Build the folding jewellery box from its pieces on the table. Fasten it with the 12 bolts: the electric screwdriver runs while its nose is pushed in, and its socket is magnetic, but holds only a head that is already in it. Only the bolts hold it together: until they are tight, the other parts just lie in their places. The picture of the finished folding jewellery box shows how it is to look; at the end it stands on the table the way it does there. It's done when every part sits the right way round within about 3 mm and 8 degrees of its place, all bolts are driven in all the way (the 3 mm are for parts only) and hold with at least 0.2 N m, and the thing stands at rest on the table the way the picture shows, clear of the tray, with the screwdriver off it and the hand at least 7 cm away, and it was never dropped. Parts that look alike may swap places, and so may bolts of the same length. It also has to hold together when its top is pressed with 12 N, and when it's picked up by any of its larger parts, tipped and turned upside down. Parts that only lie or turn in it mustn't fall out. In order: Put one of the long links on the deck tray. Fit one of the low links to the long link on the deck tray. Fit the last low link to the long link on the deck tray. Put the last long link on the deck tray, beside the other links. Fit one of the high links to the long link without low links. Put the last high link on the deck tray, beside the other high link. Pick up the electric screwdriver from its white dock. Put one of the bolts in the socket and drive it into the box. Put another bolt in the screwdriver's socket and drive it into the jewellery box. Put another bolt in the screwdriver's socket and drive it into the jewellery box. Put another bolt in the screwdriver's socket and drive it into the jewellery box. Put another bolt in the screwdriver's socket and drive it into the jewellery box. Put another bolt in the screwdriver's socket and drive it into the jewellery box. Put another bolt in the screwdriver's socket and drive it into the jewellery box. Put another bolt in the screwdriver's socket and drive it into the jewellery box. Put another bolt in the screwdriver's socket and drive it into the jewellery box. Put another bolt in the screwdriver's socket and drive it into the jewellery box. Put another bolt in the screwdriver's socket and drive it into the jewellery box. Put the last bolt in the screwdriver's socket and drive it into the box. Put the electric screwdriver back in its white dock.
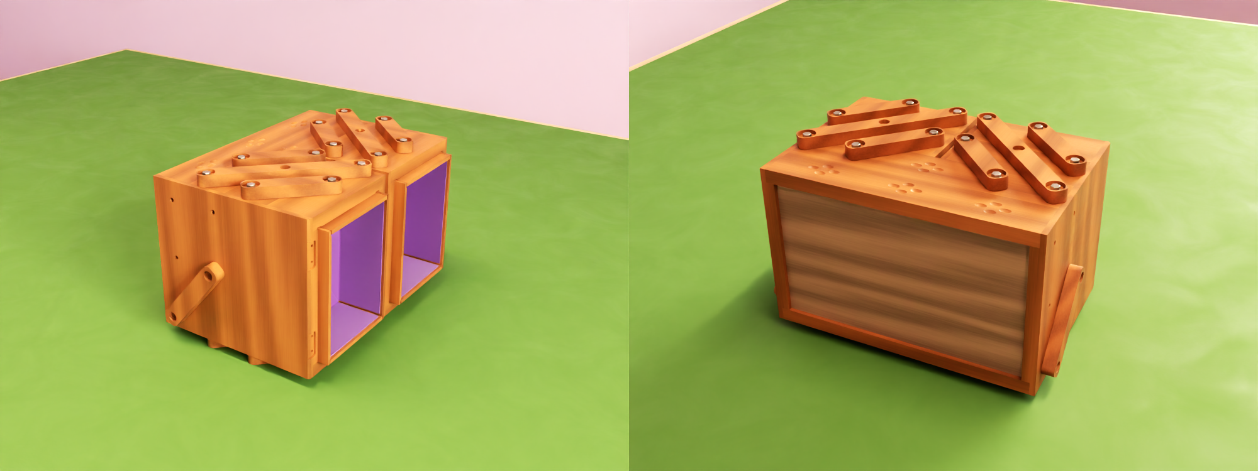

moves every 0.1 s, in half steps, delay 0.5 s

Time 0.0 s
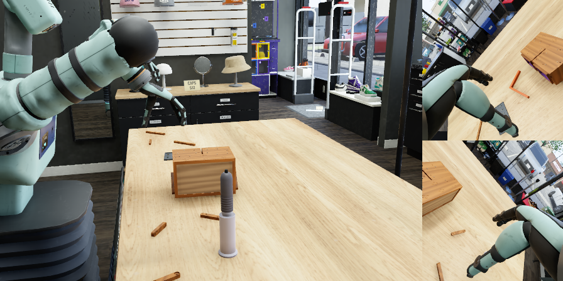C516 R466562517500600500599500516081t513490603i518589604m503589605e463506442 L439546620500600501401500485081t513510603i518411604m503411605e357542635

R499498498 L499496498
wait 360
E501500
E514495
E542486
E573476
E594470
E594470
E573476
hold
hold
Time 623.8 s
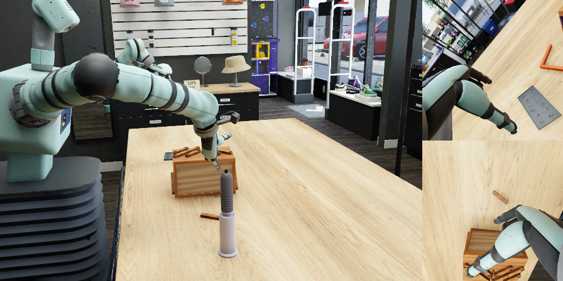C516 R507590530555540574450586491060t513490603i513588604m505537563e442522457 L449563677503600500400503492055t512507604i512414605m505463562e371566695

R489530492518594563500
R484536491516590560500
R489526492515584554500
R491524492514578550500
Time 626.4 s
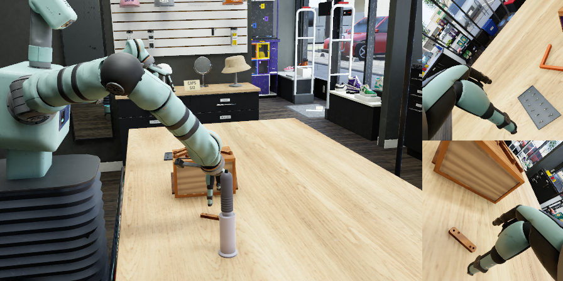C516 R500619522500600500541500591048t513497605i513578607m505537562e451524469 L449564677503600500400503492055t512507604i512414605m505463562e371567694

R496512499t500501498i499501500m500500504
R498510498t500502499i499497499
R498508498t500496499i500503499
R498504498t500489500i500511500
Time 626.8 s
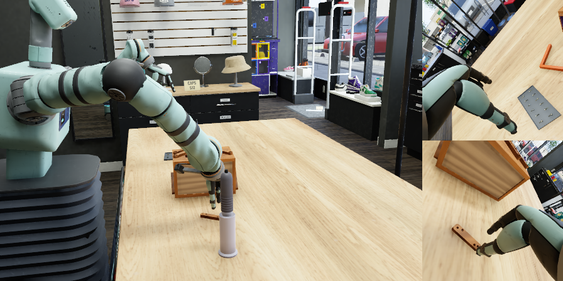C516 R500624522500600500541500591007t513525607i514551606m506537558e452528469 L449564676503600500400503492055t512507604i512414605m505463562e371567694

Ri500509500
R498498500
hold
hold
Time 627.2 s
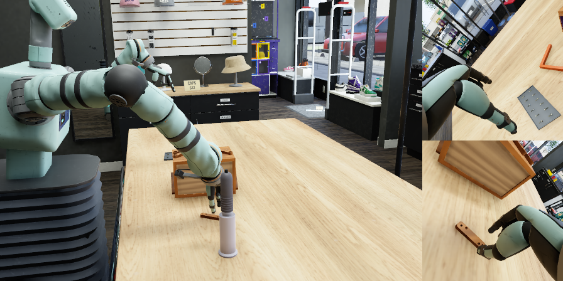C516 R500627522500600500541500591016t513520605i513559606m506536562e452530469 L449564676503600500400503492055t512507604i512414605m505463562e371567694

hold
hold
hold
hold
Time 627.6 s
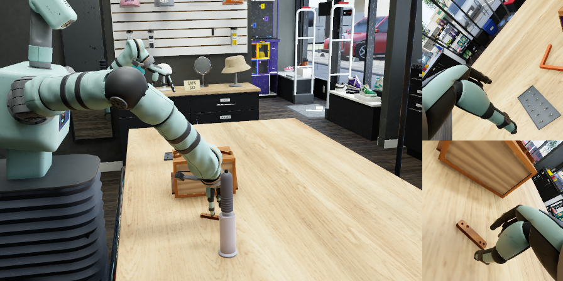C516 R500628522500600500541500591031t513509605i513570605m506537562e452530469 L449564676503600500400503492055t512507604i512414605m505463562e371567694

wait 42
R492500498
R480504500500502500500
R471510500500504498500
R476516499
R484520499
R492516500
R498510500
hold
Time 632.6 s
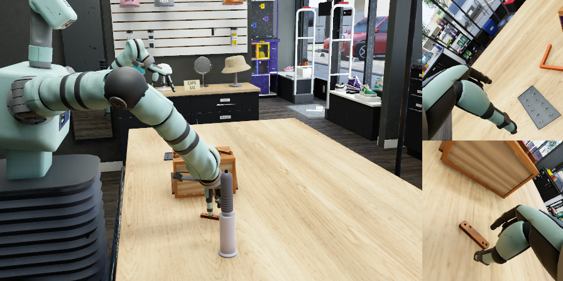C516 R497629522500600500542500591031t513509605i513570605m506537562e451531468 L449564677503600500400503492055t512507604i512414605m505463562e371567694

hold
hold
hold
hold
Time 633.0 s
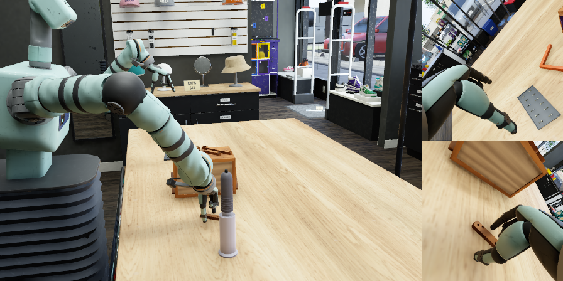C516 R495633522501600500542500591031t513509605i513570605m506537562e452534467 L449564676503600500400503492055t512507604i512414605m505463562e371567695

hold
R498498500
R496502499
R496502499
R498502500
R498498500
hold
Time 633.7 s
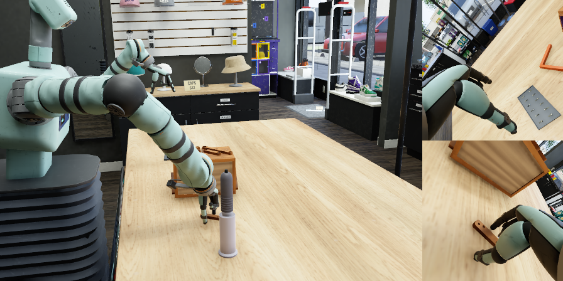C516 R495633522501600500542500591031t513509605i513570605m506537562e452534467 L449564676503600500400503492055t512507604i512414605m505463562e371567695

hold
hold
hold
hold
Rt500501499
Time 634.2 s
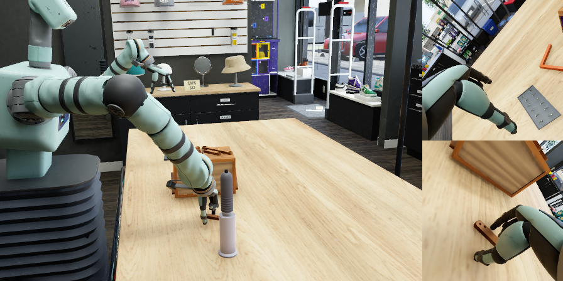C516 R494634522501600500542500591032t513509605i513569605m506537562e452534467 L449564677503600500400503492055t512507604i512414605m505463562e371567694

hold
hold
hold
Rt500499501
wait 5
Rt499500500
Rt499500499
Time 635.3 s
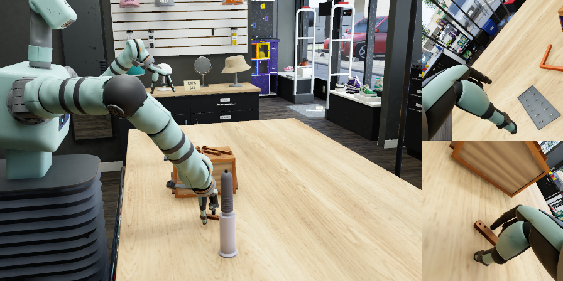C516 R494634522501600500542500591031t513509605i513570605m506537562e452534467 L449564677503600500400503492055t512507604i512414605m505463562e371567695

hold
hold
hold
hold
Rt500500501
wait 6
Rt501500499
hold
hold
